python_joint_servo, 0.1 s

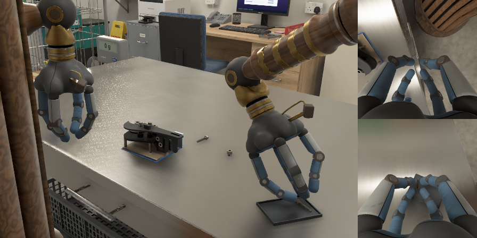R joints 78 63 -134 100 46 -98 -48, 332 -532 43, -42 -49 -77, -18 87 -46, 27, tips 0 -24 179, 23 0 179, 0 23 179, -23 0 179. L joints 52 34 -114 117 31 -101 71, 404 15 108, 0 0 -100, -100 3 0, 29, tips 0 24 179, 24 0 179, 0 -24 179, -23 1 179. Torso joints 514. Base. Camera -404 -375 488, 92 14 -37, 15 -99 1
right.servo_j([1.360, 1.099, -2.340, 1.750, 0.809, -1.706, -0.835])
right.gripper.move(0.027)
right.move_thumb(0.000, -0.024, 0.179)
right.move_index(0.023, 0.000, 0.179)
right.move_middle(0.000, 0.023, 0.179)
right.move_ring(-0.023, 0.000, 0.179)
left.servo_j([0.907, 0.588, -1.985, 2.048, 0.541, -1.754, 1.231])
left.gripper.move(0.029)
left.move_thumb(0.000, 0.024, 0.179)
left.move_index(0.024, 0.000, 0.179)
left.move_middle(0.000, -0.024, 0.179)
left.move_ring(-0.023, 0.001, 0.179)
torso.move(0.514)
base.move(0.000, 0.000, 0.000)

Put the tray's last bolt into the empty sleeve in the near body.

right.servo_j([1.363, 1.090, -2.330, 1.736, 0.819, -1.708, -0.829])
right.move_middle(0.000, 0.023, 0.178)
left.gripper.move(0.028)
left.move_ring(-0.024, 0.000, 0.179)
